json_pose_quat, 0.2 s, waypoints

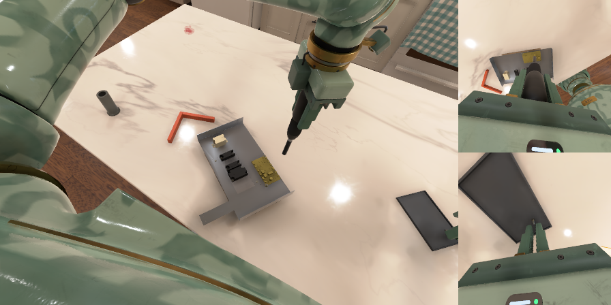R 498 -430 27, -8 -4 -100, 40 -91 0, 8. L 443 40 288, -1 2 -100, -84 -54 0, 34. Base. Head 28 58. Camera 128 32 599, 47 25 -85, 47 -88 0
{"right": {"position": [0.498, -0.430, 0.027], "rotation": [0.012, 0.977, 0.206, -0.044], "gripper": 0.008}, "left": {"position": [0.443, 0.040, 0.288], "rotation": [0.006, -0.878, 0.479, 0.006], "gripper": 0.034}, "base": [0.000, 0.000, 0.000], "head": [0.490, 1.011]}

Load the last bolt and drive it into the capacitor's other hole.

{"right": {"position": [0.497, -0.430, 0.027], "gripper": 0.009}, "left": {"position": [0.444, -0.010, 0.294], "rotation": [0.003, -0.852, 0.524, 0.003], "gripper": 0.025}, "head": [0.489, 1.011]}
